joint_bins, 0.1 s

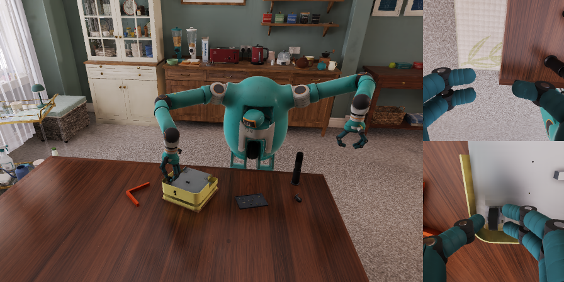R joints 61 78 -59 92 -97 82 139, 464 -434 124, 1 -10 -100, 36 93 -9, 20, tips 0 -19 145, 12 18 146, -12 18 147. L joints 73 111 -62 118 -72 84 -64, 330 440 275, 0 0 -100, 0 -100 0, 36, tips 0 28 130, 12 -26 131, -12 -26 130. Torso joints 482. Base. Camera 1596 -115 922, -89 -9 -46, -10 99 1

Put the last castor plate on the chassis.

129 129 128 128 129 129 128 41 128 128 128 128 128 128 128 128 128 128 128 128 128 128 128 128 74 128 128 128 128 128 128 128 128 128 128 128 128 128
